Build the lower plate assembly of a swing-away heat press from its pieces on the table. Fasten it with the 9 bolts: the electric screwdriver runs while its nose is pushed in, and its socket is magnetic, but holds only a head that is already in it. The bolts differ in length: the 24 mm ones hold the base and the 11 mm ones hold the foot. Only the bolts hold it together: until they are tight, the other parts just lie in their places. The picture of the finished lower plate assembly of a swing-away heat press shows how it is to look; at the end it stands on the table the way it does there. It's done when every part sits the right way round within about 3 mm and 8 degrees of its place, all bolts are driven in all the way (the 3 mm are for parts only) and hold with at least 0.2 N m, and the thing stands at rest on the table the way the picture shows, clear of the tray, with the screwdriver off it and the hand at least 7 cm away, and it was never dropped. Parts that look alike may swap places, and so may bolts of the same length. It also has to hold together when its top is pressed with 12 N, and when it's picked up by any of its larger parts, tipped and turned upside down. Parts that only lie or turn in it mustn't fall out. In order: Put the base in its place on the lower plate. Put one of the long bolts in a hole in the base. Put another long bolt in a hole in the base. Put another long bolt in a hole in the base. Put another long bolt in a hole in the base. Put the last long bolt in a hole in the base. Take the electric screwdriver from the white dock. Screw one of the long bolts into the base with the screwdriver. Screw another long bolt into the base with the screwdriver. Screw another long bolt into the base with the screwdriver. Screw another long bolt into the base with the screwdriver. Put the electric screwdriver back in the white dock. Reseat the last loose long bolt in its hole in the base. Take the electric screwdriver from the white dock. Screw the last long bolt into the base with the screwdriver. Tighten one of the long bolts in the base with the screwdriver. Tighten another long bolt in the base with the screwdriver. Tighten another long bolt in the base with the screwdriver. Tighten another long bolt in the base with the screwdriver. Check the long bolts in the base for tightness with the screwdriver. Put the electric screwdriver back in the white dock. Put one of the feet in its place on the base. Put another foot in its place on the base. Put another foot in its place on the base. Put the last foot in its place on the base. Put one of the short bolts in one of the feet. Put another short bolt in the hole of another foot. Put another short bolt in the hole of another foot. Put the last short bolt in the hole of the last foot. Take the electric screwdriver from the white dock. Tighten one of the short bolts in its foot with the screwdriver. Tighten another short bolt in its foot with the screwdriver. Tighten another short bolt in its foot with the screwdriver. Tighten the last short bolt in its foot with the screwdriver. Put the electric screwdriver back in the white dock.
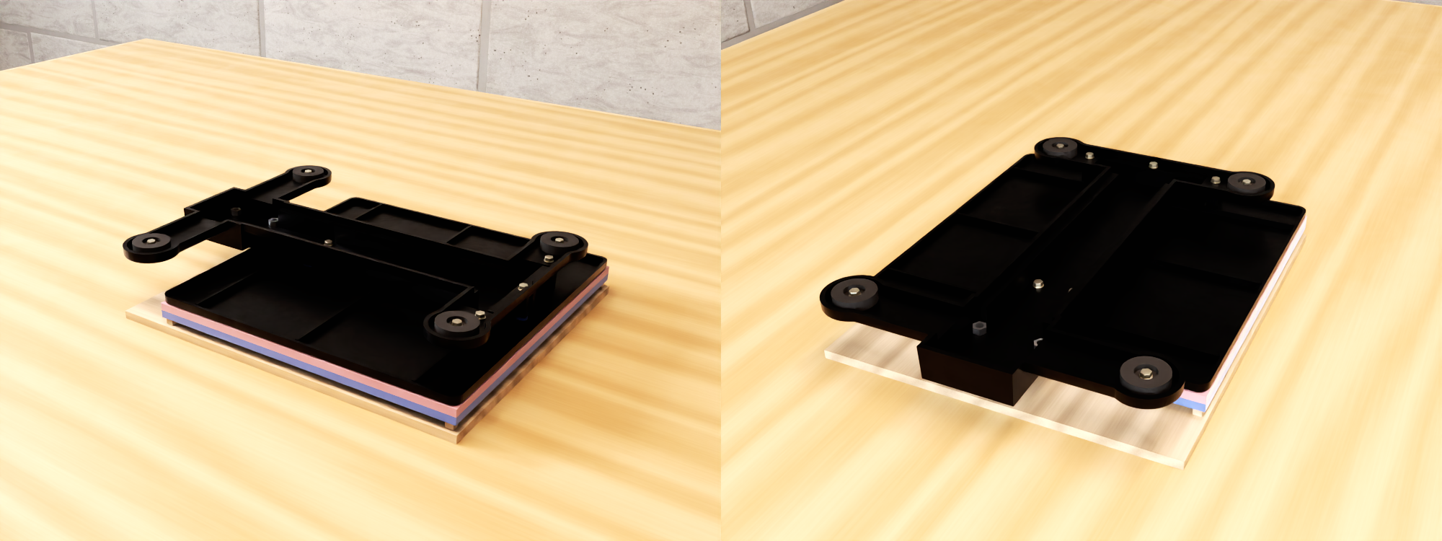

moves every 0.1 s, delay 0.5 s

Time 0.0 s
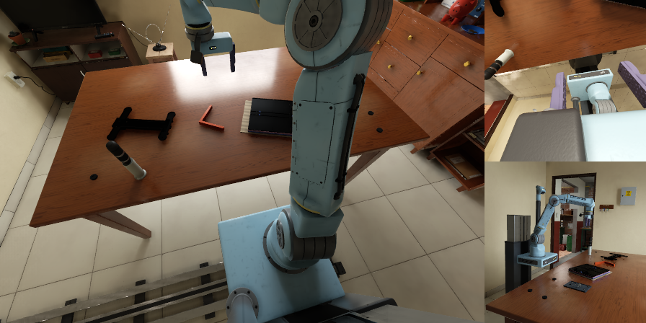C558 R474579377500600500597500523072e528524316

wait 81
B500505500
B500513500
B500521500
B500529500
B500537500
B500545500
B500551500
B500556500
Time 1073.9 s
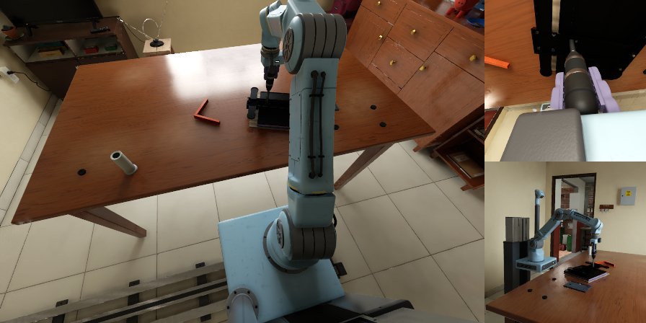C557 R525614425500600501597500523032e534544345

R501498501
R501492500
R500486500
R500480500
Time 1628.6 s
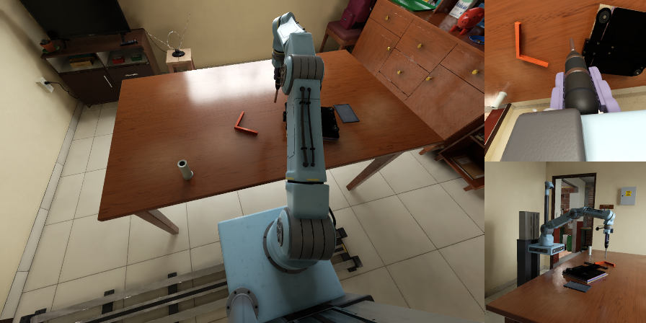C558 R540626446500600501597500524033e539572364

hold
hold
B500498500
B500490500
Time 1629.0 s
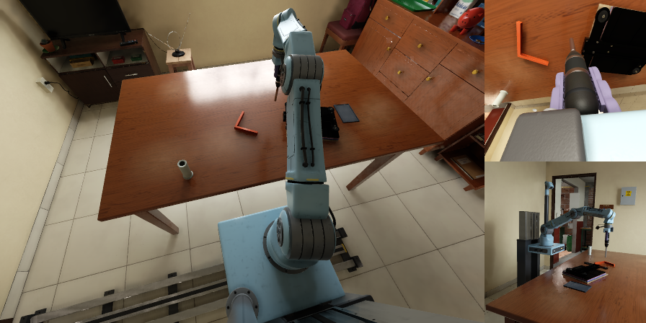C558 R540625446500600501597500524033e539572364

B500476500
B500461500
B500450500
B500444500
B500444500
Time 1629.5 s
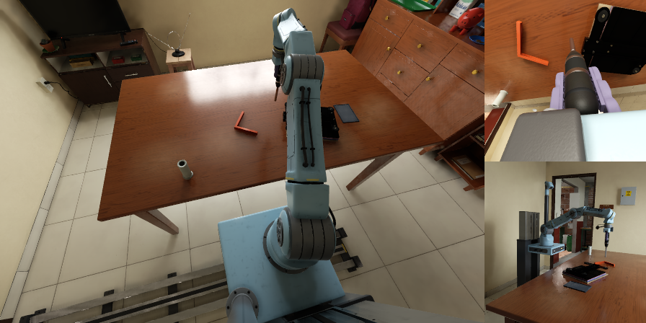C558 R540625446500600501597500524033e540572364

B500449500
R499499500 B500457500
B500470500
B500486500
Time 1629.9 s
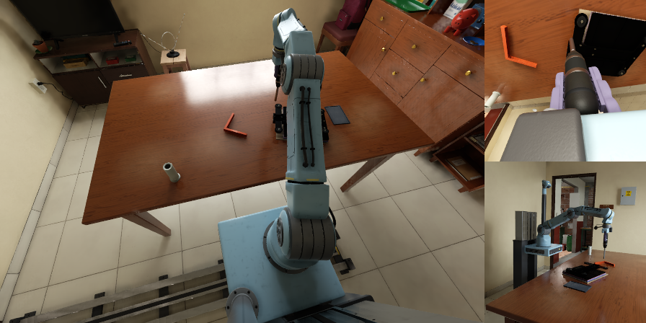C558 R540625446500600501597500524033e536572363

hold
hold
hold
hold
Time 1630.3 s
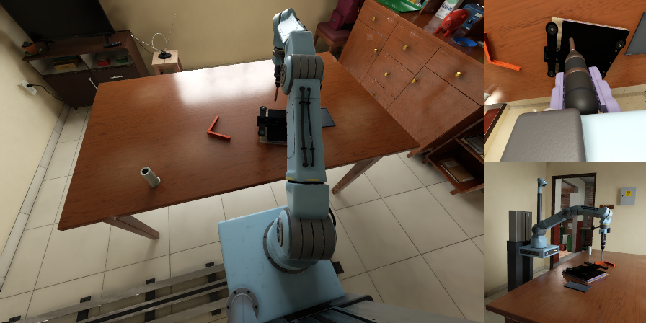C558 R540625446500600501597500524033e539572364

hold
hold
hold
hold
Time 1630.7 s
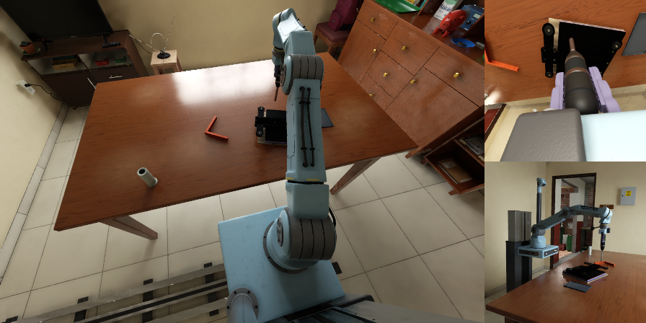C558 R540625446500600501597500524033e539572364

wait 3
R499499500
R495501500
R489505500
R478510501
R469514502
R465517503
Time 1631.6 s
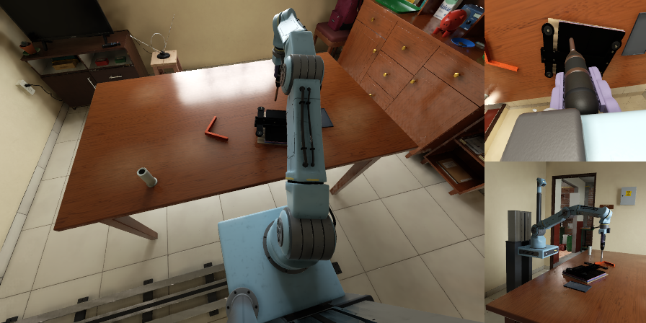C558 R540625446500600501597500524033e539572364

R469518502501500500500
R481515501
R493511500
R500507500
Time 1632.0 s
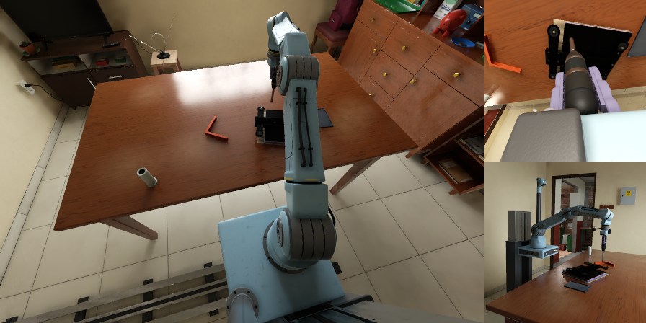C558 R531629447500600500597500524033e535574365

hold
R500499500
hold
hold
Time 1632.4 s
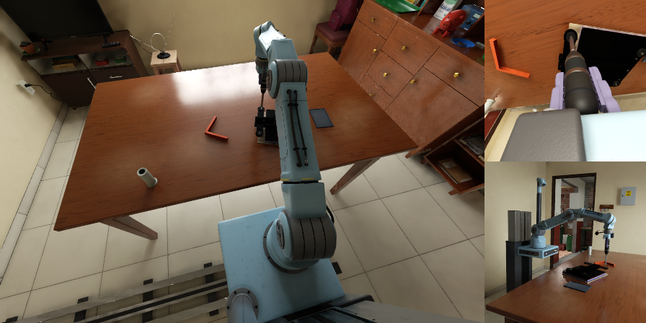C558 R523636448500600501597500524033e530576366

hold
hold
hold
hold
hold
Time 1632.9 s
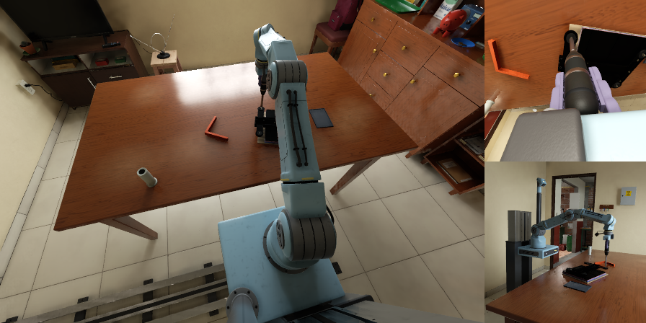C558 R523637448500600501597500524033e530577366

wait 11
R500501500
R500503499
R500504499
R500502500
R500503500
R500504500
R499504499
hold
R500504499
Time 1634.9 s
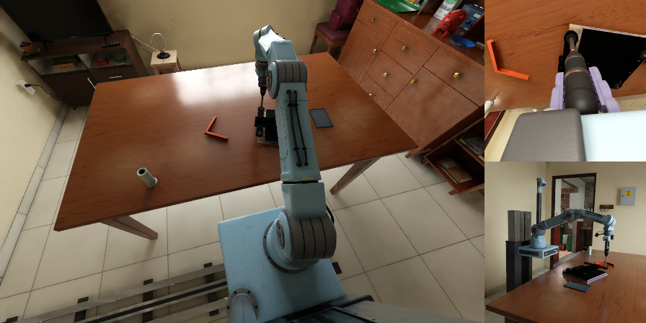C558 R523638447500600501597500524033e530577366

hold
hold
hold
hold
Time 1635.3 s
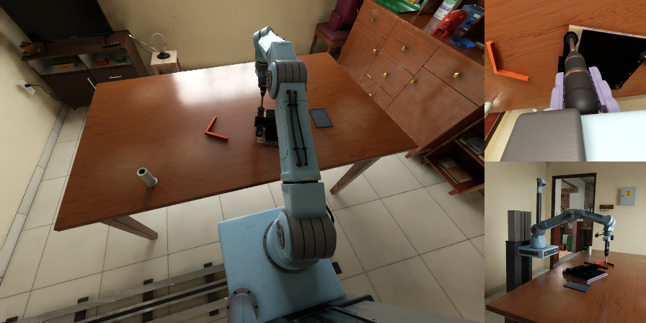C558 R523639448500600502597499524033e530577366

R500504500
hold
hold
hold
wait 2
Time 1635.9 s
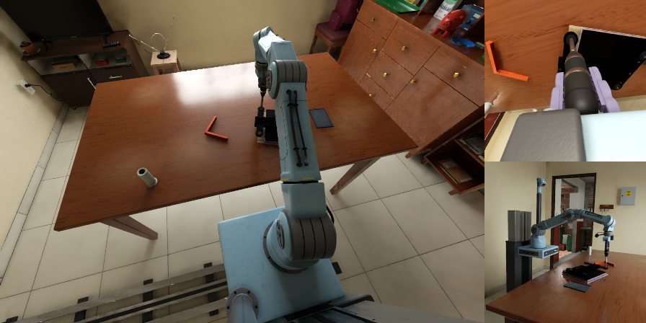C557 R523639448500600502597499524033e530577366

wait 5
Re495502500
hold
R499504499
hold
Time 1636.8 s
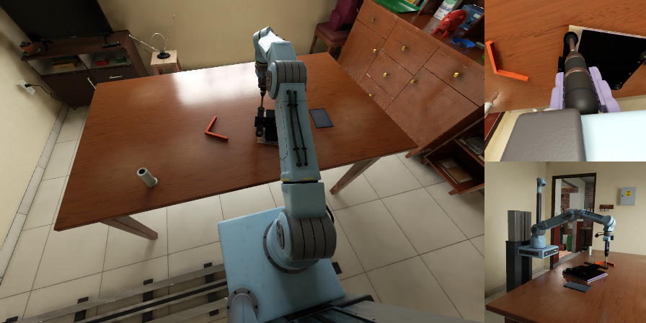C557 R523639448500600502597499524033e530577366

hold
R499504499
hold
R499504498
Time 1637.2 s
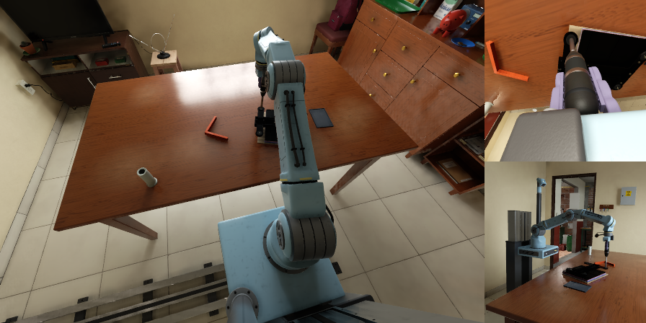C557 R523639448500600502597499524033e529577366

hold
hold
hold
hold
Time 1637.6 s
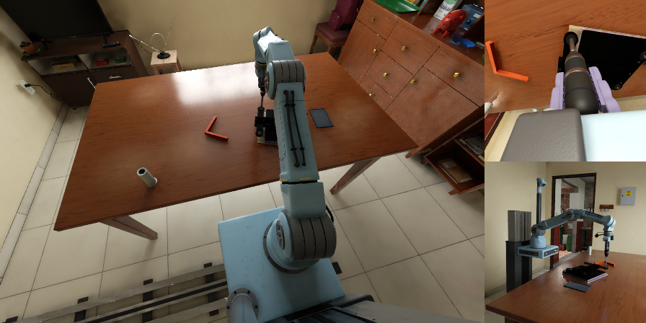C557 R523639448500600502597499524033e529576366

hold
hold
R499505499
hold
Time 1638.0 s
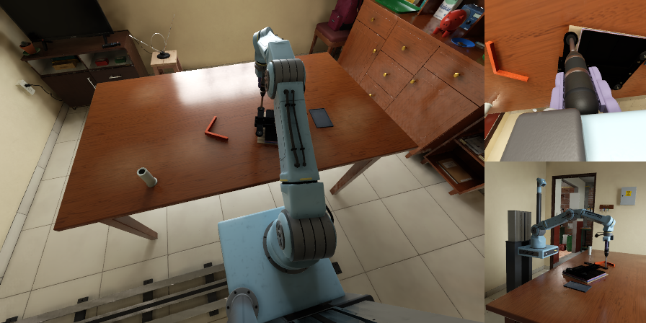C557 R523639447501600503597499524033e529576366

hold
hold
hold
hold
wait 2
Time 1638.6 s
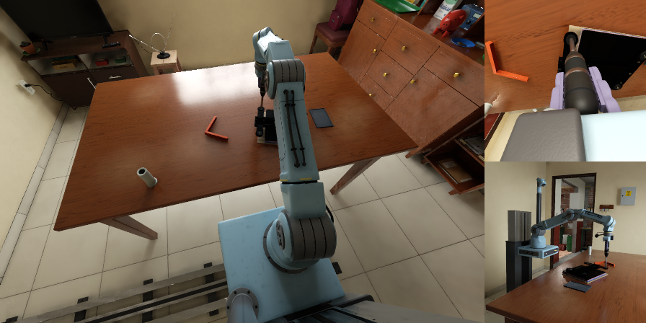C557 R523639448501600503597499524033e529576366

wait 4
R499504498
hold
R499505498
R499505498
hold
R498504498
hold
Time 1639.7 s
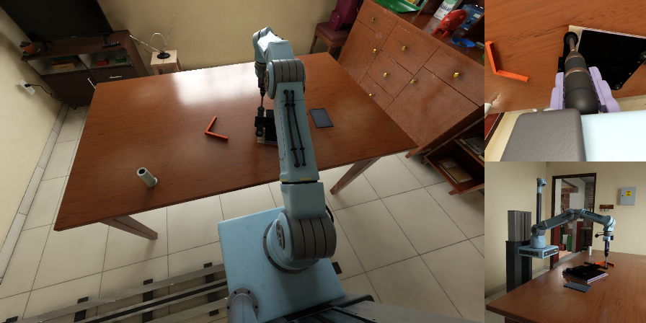C557 R523639447501600503597499524033e529575366

hold
R499504498
hold
hold
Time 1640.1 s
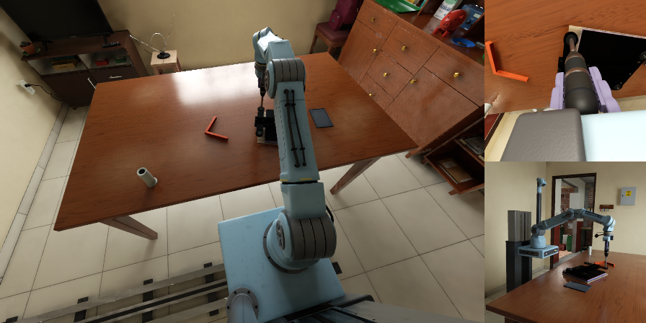C557 R522639447501600503597498524033e529575365

hold
hold
hold
hold
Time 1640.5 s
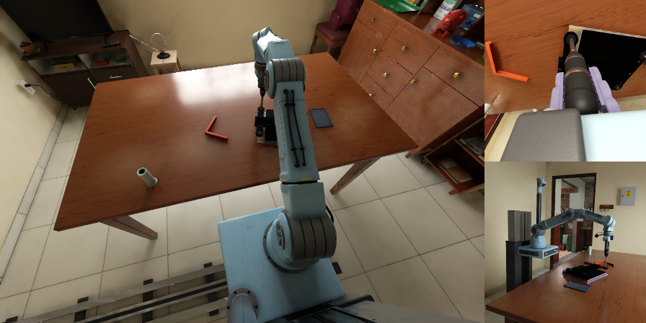C557 R522639447501600503597498524033e528575365

hold
hold
hold
hold
hold
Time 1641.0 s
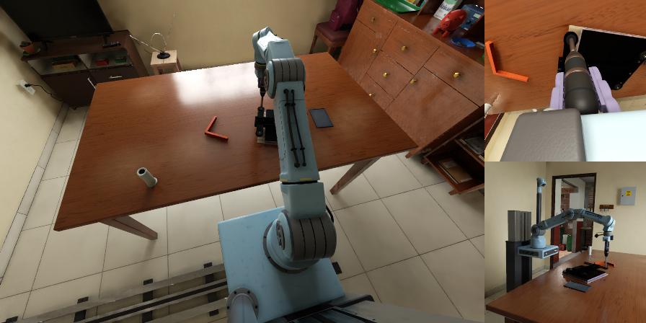C557 R522639447501600503597498524033e528575365

hold
Re497504501
hold
hold
R499504499
R499504498
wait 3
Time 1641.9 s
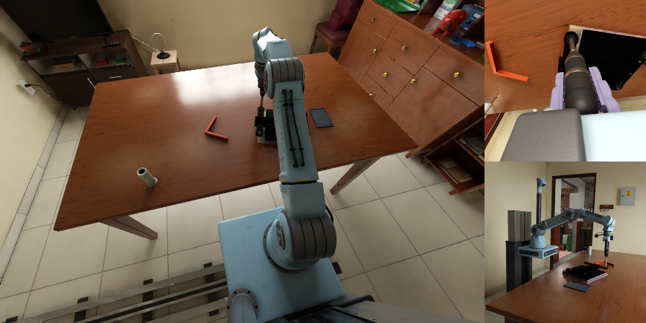C558 R522639447501600503597499524033e528575365

R499504498
hold
hold
hold
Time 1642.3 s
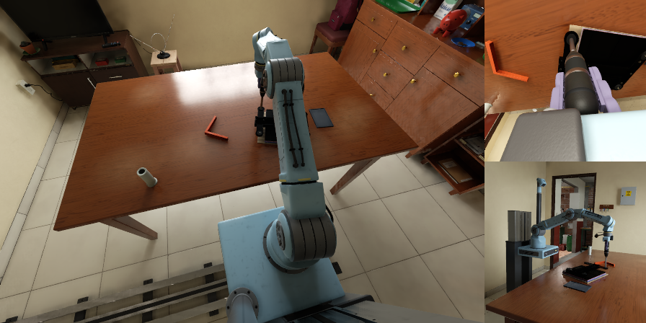C557 R522639447501600503597499524033e528575365

hold
R499504498
hold
hold
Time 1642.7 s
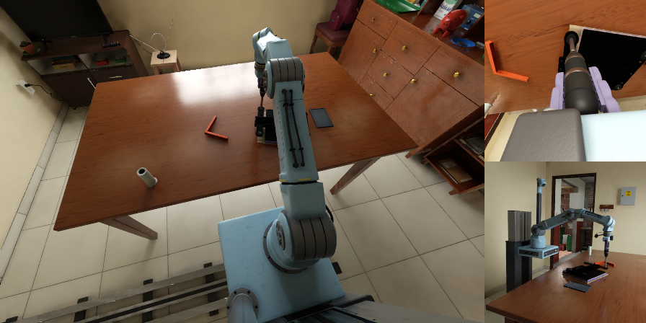C558 R522639447501600503597499524033e528575365

hold
hold
hold
R499505498
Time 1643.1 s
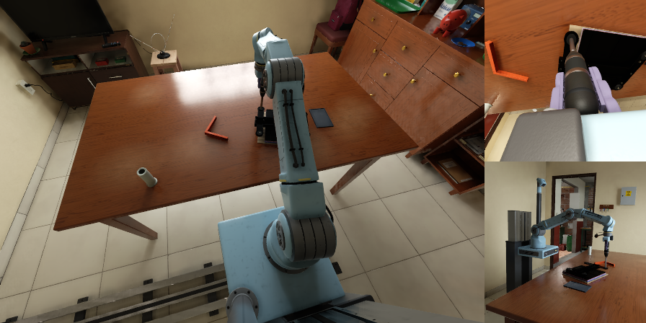C558 R522639447501600503597499524033e528574365

hold
hold
hold
hold
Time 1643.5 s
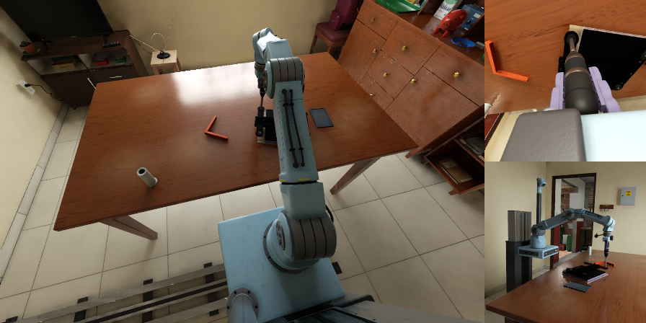C558 R522639447501600503597499524033e528574365

hold
hold
R499505499
R499506498
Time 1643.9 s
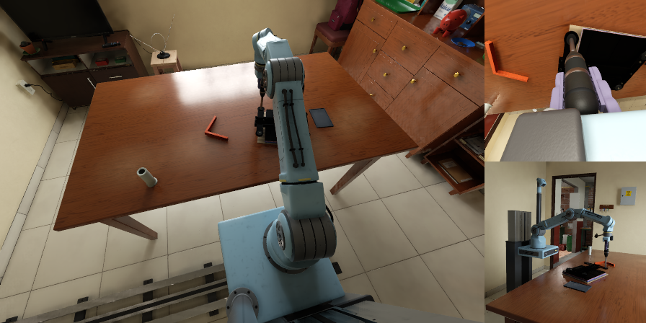C557 R522640447501600503597499524033e528574365

hold
R499505498
hold
R499506499
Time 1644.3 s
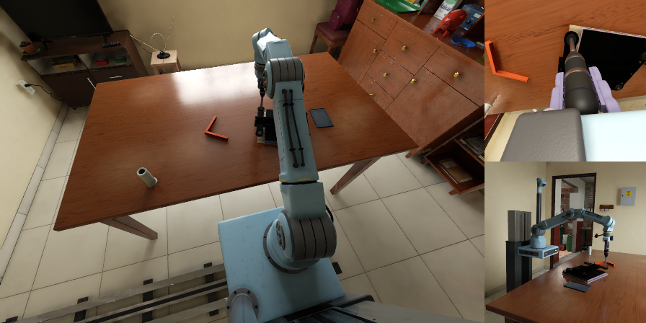C557 R522640447501600503597499524033e528575365

R499506498
R499506498
R499506498
hold
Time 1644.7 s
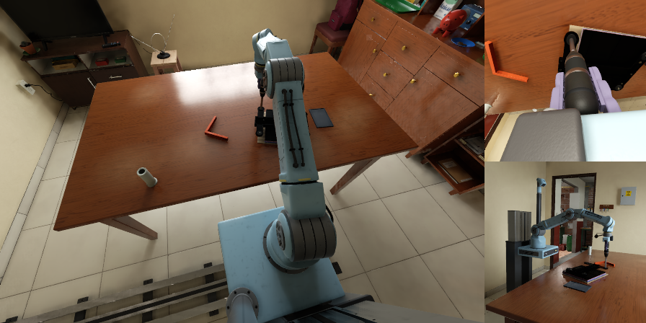C557 R522640447501600503597498524033e528575365

hold
hold
R499506498
hold
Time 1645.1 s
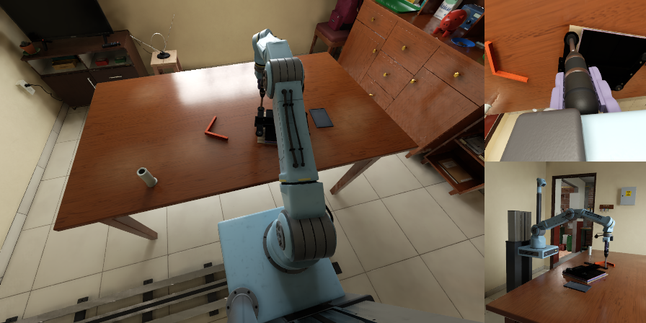C557 R522640447501600503597498524033e527575365

R499506498
hold
R499506499
hold
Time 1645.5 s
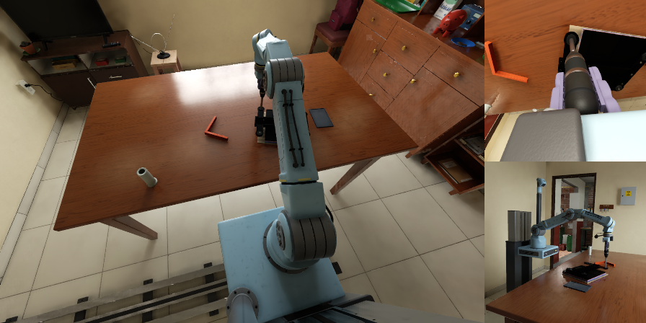C557 R522640447501600503597498524033e527575365

hold
R499506498
R499507498
hold
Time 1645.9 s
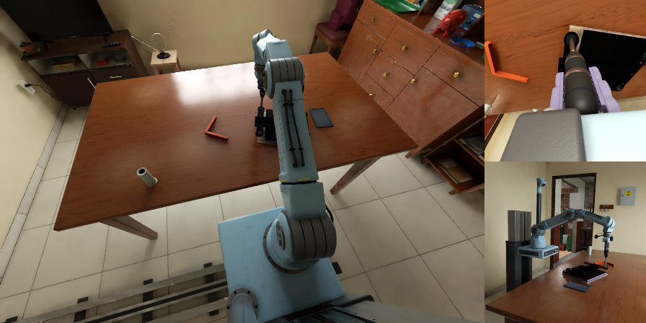C557 R522641447501600503597498524033e527575365

hold
hold
hold
hold
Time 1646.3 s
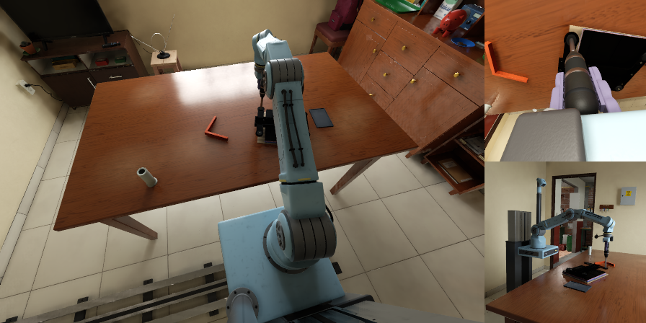C557 R522641447501600503597498525033e528575365

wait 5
R499503498
R499499498
R499494498
R499489499
R508486497
